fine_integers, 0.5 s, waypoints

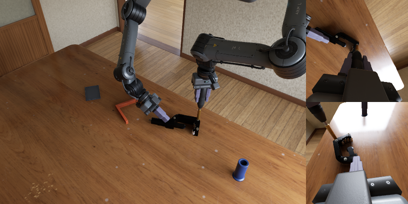R 349 -55 813, -12 82 -56, 99 16 2, 0. L 246 57 931, 0 -1 -100, -70 71 0, 32. Base. Camera 1037 435 1664, -58 -48 -66, -63 77 0
34853,-5463,81346,-14775,-17475,-8016,0,24601,5705,93108,11936,-29011,62,3193,0,0,0

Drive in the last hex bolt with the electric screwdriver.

33934,-5919,79893,-15026,-17655,-7614,0,28680,7508,95022,11937,-29056,55,39,-4,3,0
